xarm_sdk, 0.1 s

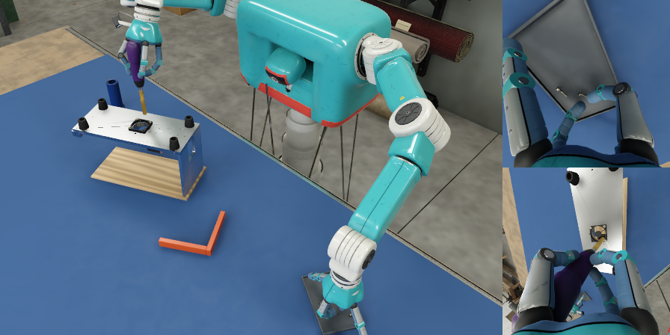R 530 -119 315, 39 12 -91, -83 48 -29, 23, tips 0 -22 121, 16 0 118, 0 14 118, -20 0 120. L 534 544 11, -1 0 -100, -97 25 1, 8, tips 0 11 111, 96 0 109, 0 -11 111, -96 0 109. Base. Camera 1054 800 910, -53 -53 -66, -71 70 1
right.set_servo_cartesian([529.6, -118.8, 315.4, -162.4, 16.7, -115.2])
right.set_gripper_position(157)
right.move_thumb(0.0, -22.3, 120.8)
right.move_index(16.1, 0.0, 117.8)
right.move_middle(0.0, 14.4, 118.4)
right.move_ring(-20.1, 0.0, 120.1)
left.set_servo_cartesian([534.0, 543.9, 11.2, 179.7, -0.3, -104.3])
left.set_gripper_position(55)
left.move_thumb(0.0, 10.9, 110.9)
left.move_index(95.9, 0.0, 108.8)
left.move_middle(0.0, -10.6, 110.9)
left.move_ring(-95.9, 0.0, 108.9)
base.move(0.0, 0.0, 0.0)

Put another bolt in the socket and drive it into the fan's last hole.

right.set_servo_cartesian([513.3, -80.4, 323.8, -162.5, 16.6, -110.7])
right.set_gripper_position(56)
right.move_thumb(0.0, 3.5, 103.8)
right.move_index(-4.0, -11.0, 105.0)
right.move_middle(-3.0, 3.2, 113.0)
right.move_ring(10.8, -10.0, 97.0)
left.set_servo_cartesian([534.4, 544.4, 4.7, 179.7, -0.3, -104.4])
left.set_gripper_position(56)
left.move_thumb(0.0, 11.0, 111.0)
left.move_index(96.5, 0.0, 108.9)
left.move_middle(0.0, -10.9, 111.0)
left.move_ring(-96.7, 0.0, 108.5)
